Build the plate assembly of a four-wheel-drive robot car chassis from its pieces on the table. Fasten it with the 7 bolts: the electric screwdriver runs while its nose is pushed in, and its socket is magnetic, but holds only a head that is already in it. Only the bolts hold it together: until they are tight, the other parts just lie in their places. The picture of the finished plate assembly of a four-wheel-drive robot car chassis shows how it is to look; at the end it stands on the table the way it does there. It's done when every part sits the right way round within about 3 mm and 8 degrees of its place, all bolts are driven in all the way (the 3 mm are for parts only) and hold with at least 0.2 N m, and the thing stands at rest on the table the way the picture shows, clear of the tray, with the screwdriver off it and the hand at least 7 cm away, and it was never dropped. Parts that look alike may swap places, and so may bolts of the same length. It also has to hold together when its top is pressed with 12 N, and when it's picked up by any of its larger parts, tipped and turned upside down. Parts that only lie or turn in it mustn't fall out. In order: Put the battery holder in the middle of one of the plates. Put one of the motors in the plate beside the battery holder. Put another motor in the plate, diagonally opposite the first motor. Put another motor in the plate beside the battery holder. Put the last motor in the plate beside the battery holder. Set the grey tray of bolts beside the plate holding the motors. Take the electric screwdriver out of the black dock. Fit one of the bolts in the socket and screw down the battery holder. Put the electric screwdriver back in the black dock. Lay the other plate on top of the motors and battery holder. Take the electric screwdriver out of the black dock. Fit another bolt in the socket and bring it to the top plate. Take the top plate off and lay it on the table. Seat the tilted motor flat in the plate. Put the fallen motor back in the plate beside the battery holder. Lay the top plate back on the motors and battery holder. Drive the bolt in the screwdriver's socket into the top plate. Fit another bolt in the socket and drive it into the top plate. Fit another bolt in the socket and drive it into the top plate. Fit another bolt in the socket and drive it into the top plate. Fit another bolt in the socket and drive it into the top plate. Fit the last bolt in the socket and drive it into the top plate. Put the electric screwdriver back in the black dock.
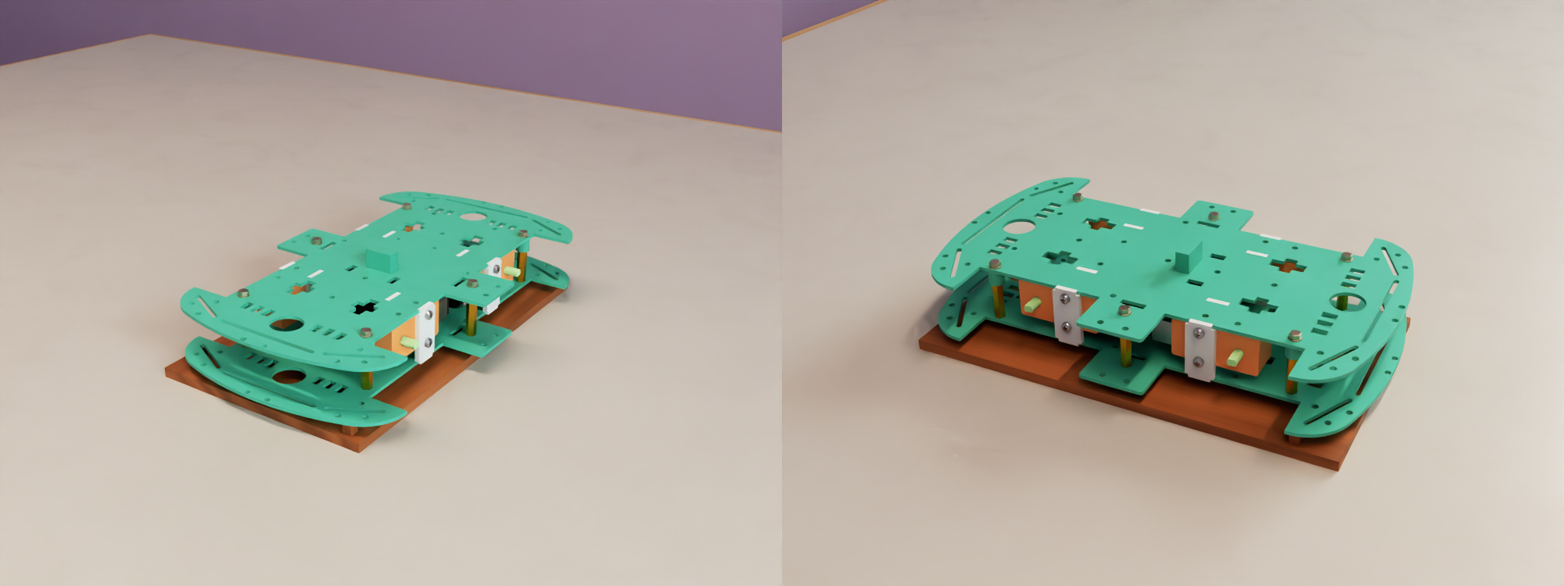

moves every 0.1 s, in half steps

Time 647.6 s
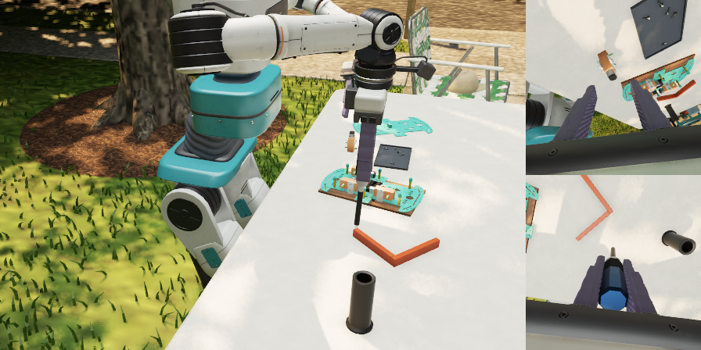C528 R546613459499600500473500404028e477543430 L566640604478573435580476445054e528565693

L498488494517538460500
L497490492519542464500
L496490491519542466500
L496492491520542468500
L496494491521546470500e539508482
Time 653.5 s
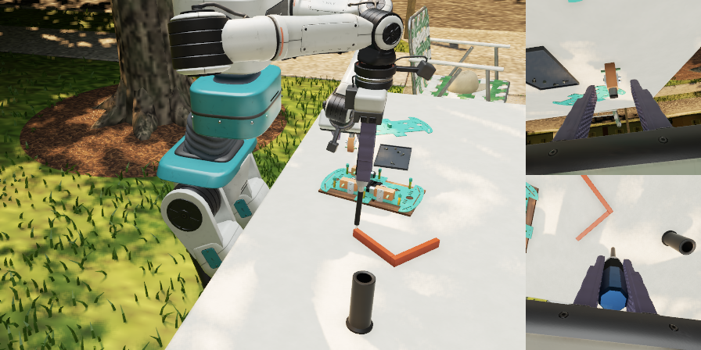C528 R546613459499600500473500404028e477543430 L561651591524562575405500531054e573564593

hold
hold
hold
hold
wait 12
L500502504
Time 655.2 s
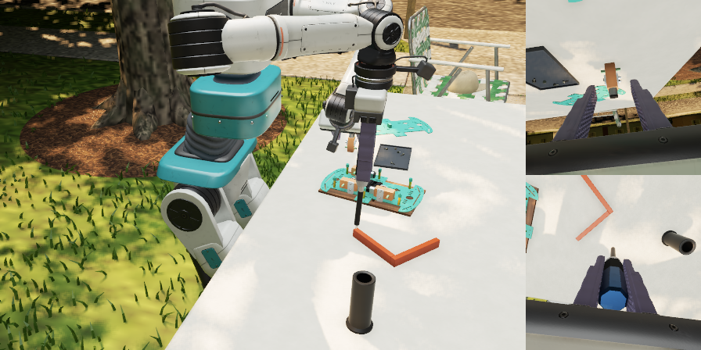C528 R546613459499600500473500404028e477543430 L561651591525562575405500531054e573564593

L503508508
L506516513
L507524519500502500500
L507524522
L507520522
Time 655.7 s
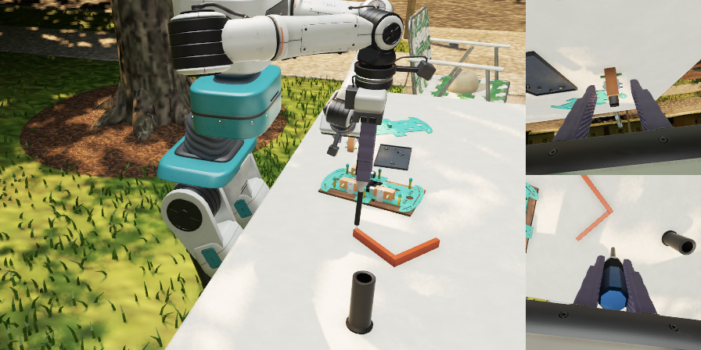C528 R546613459500600500473500404028e477543430 L563656595525561575405500532054e574566595

L507516519
L505512516
L503508512
L502506506
L501504502
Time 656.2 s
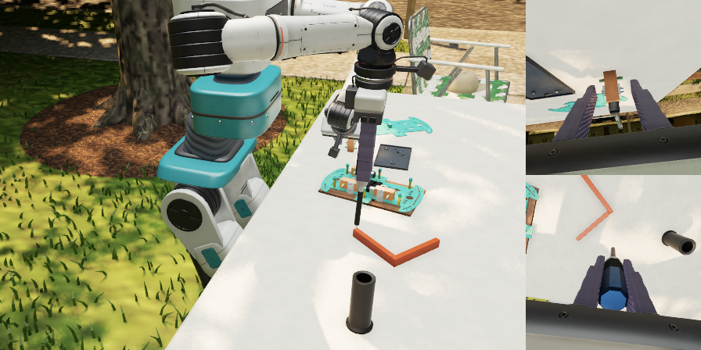C528 R546613459500600500473500404028e477543430 L564659599525561575405500532054e575568598

hold
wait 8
L500500500500500500460
L500500500500500500460
L500500500500500500460
hold
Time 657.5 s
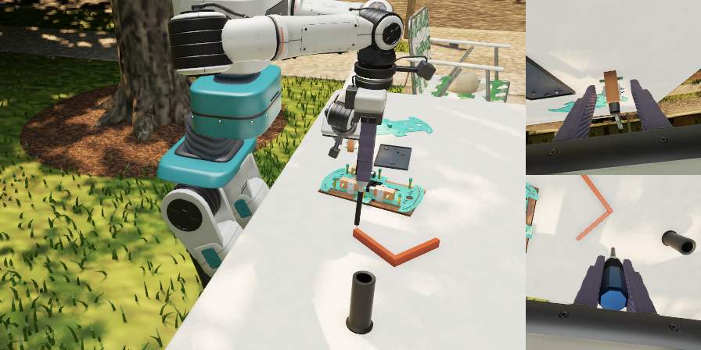C528 R546613459499600500473500404028e477543430 L564659599525562575405500532054e575568598

hold
L500500500500500500468
hold
hold
hold
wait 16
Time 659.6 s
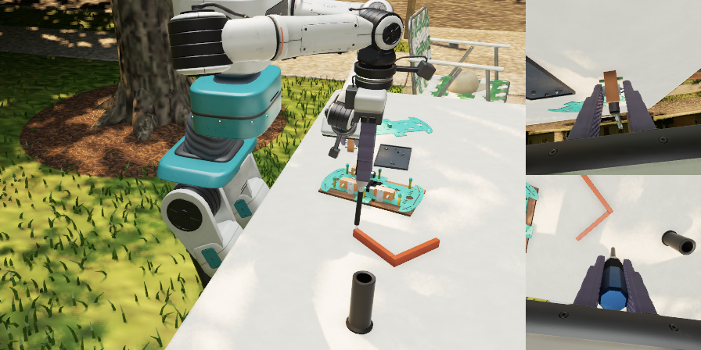C528 R546613459499600500473500404028e477543430 L564659599525561575405500532032e575568598

hold
hold
hold
hold
hold
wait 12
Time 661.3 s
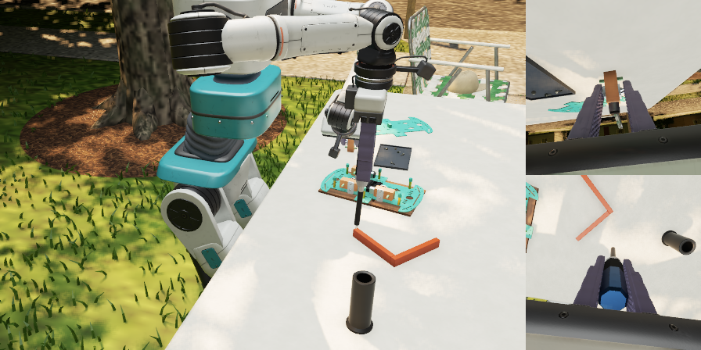C528 R546613459499600500473500404028e477543430 L564659599525561575405500532032e575568598

hold
hold
hold
hold
hold
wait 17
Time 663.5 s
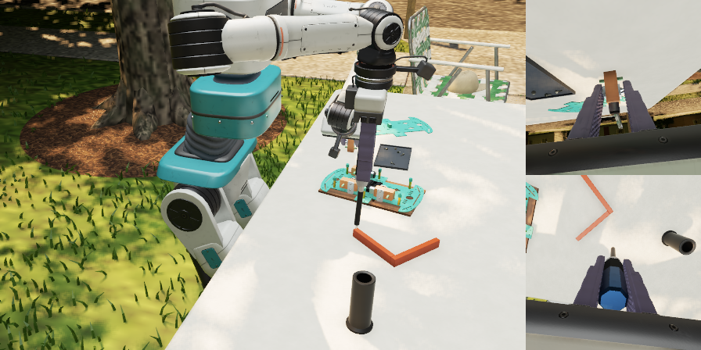C528 R546613459499600500473500404028e477543430 L564659599525561575405500532032e575568598

hold
hold
hold
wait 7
L500498500
L500492500
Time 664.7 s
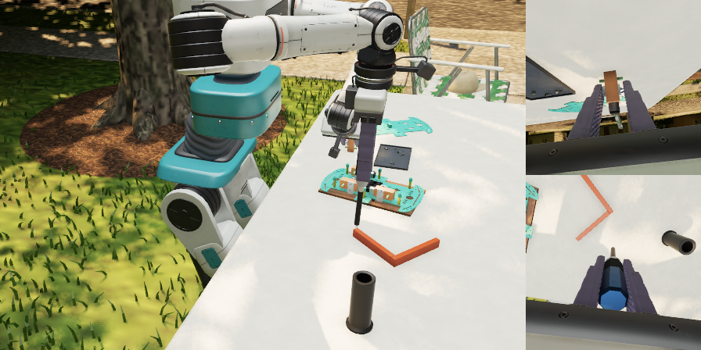C528 R546613459499600500473500404028e477543430 L564659599525562575405500532032e575568598

L500484500499500498500
L501476497495498496500
L502470492492496491500
L506468484486494485500
L510468475477492479500
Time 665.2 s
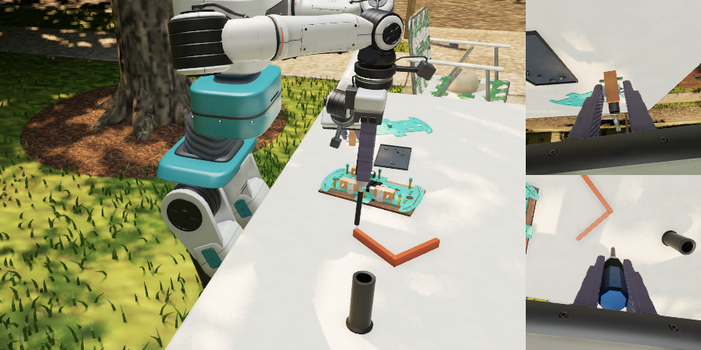C528 R546613459499600500473500404028e477543430 L565653597527564572405506530032e576561600

L512476464469488475500
L514482455463484472500e500462512
L515484450460484471500
L515486445459484474500
L515488443459482477500
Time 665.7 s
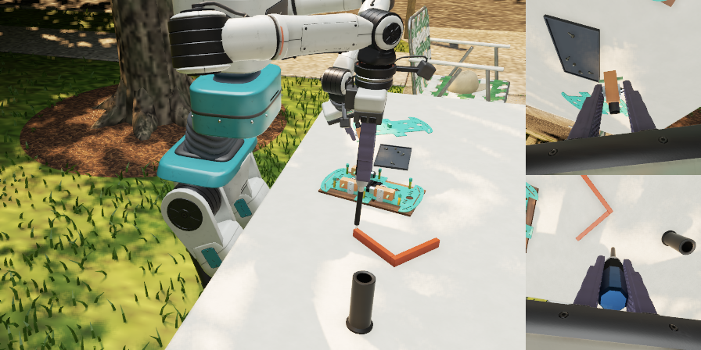C528 R546613459499600500473500404028e477543430 L569647584538578550409540507032e576552603

L518490439457480478500
L519492433458480479500
L519494430456480480500
L519496430456480483500
L519496433455480486500
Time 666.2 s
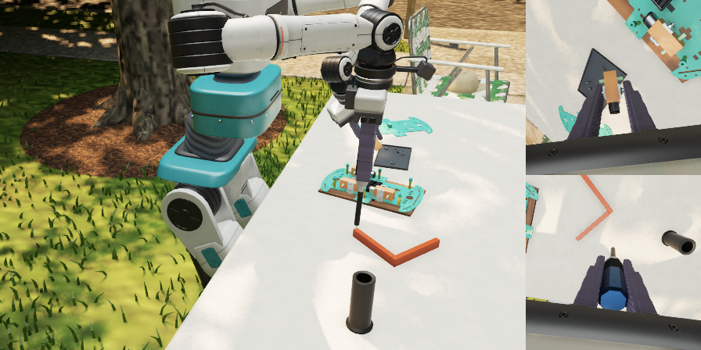C528 R546613459499600500473500404028e477543430 L574645565546585524420552470032e576551606

L517496434455478489500
L514500434453478490500
L515502435452480493500
L517502437452480495500
L514504444452480500500
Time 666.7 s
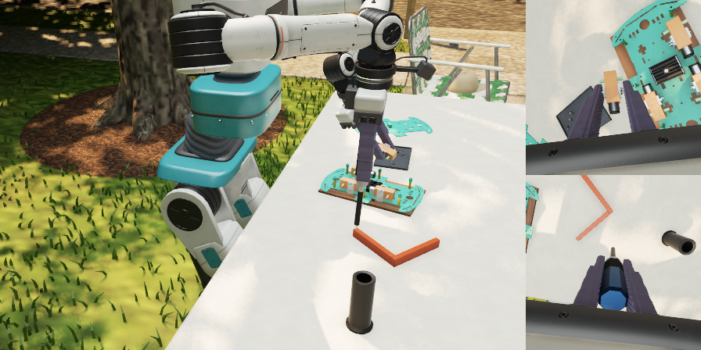C528 R546613459500600500473500404028e477543430 L579645549551586499433539437032e577556610

L512506449453480501500e505530526
Re500502500 L510508453455480500500
L509512463459484503500e501538528
Re500506500 L504514473469488503500
L504512483478492502500
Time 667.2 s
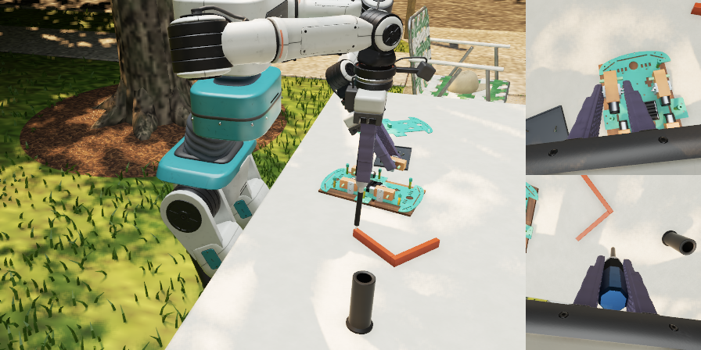C528 R546613459499600500473500404028e477544430 L582647536552581472447505415032e578565617

L502514492488496500500
L501512497496498500500
L500504500
hold
hold
hold
